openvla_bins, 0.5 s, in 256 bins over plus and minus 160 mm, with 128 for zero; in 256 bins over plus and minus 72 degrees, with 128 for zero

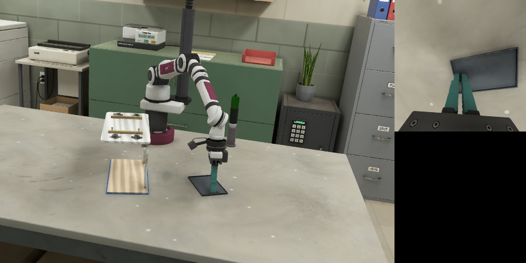R 54 195 1478, -6 97 22, -5 -22 97, 6. Camera 669, 9 -94 -32

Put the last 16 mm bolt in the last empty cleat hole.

105 95 142 137 142 134 0
